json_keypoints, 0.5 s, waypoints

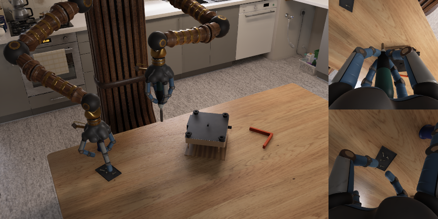R 607 -378 869, -1 0 -100, -2 100 0, 33, tips 0 -31 163, 146 0 158, 0 21 163, -146 0 157. L 625 -57 1087, 0 0 -100, -100 2 0, 26, tips 0 23 178, 23 0 178, 0 -23 179, -23 -1 178. Base. Camera 1850 -609 1832, -78 36 -51, 44 90 -4
{"right": {"points": [607.4, -378.0, 989.5, 607.3, -404.2, 869.4, 606.0, -351.2, 869.5], "thumb": [0.0, -31.5, 163.4], "index": [145.9, 0.2, 157.7], "middle": [-0.1, 21.2, 162.9], "ring": [-145.9, 0.1, 157.1]}, "left": {"points": [624.7, -57.8, 1206.9, 601.8, -56.9, 1086.9, 648.0, -57.8, 1086.9], "thumb": [0.0, 22.5, 177.9], "index": [23.3, -0.2, 177.9], "middle": [0.0, -23.3, 178.6], "ring": [-22.6, -0.6, 178.3]}, "base": [0.0, 0.0, 0.000]}

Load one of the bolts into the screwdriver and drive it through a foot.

{"right": {"points": [607.2, -378.2, 982.1, 615.7, -395.6, 862.0, 598.0, -359.9, 862.2], "thumb": [0.0, -20.1, 163.3], "index": [146.2, 0.2, 157.7], "middle": [-0.1, 18.0, 163.0]}, "left": {"points": [624.5, -57.9, 1208.1, 609.0, -57.2, 1088.1, 640.4, -57.8, 1088.1], "thumb": [1.0, 7.5, 169.9], "index": [-0.7, -5.2, 164.9], "middle": [-1.2, 3.7, 162.6], "ring": [3.4, -2.3, 162.4]}, "base": [0.0, -0.1, 0.000]}
